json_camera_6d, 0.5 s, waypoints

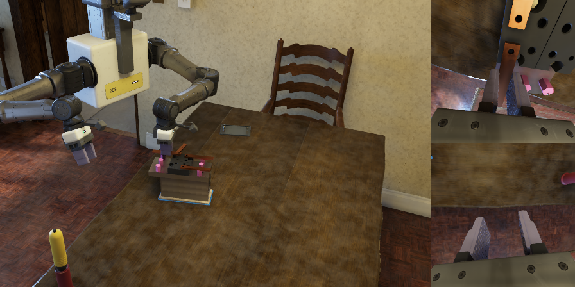R -419 48 1426, 28 93 25, -16 30 -94, 44. L -184 25 1660, -4 86 51, -13 50 -85, 15. Base. Camera 1046, 4 -86 -51
{"right": {"position": [-0.419, 0.048, 1.426], "rotation": [0.947, -0.225, -0.228, -0.156, 0.297, -0.942], "gripper": 0.044}, "left": {"position": [-0.184, 0.025, 1.660], "rotation": [0.991, 0.096, -0.091, -0.127, 0.504, -0.855], "gripper": 0.015}, "base": [0.000, 0.000, 0.000]}

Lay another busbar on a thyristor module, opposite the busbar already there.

{"right": {"position": [-0.419, 0.047, 1.426], "rotation": [0.947, -0.225, -0.229, -0.157, 0.297, -0.942], "gripper": 0.044}, "left": {"position": [-0.184, 0.030, 1.663], "rotation": [0.991, 0.097, -0.091, -0.127, 0.503, -0.855], "gripper": 0.028}, "base": [0.000, 0.000, 0.000]}
